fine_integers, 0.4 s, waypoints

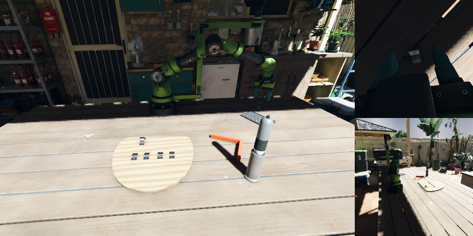R 18 595 67, -30 23 -93, 60 80 1, 63. Camera 906 29 422, -88 5 -47, 7 100 -2
1825,59538,6657,-8685,-26338,-1758,6294

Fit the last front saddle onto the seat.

1821,59476,3759,-8449,-26335,-1777,5493
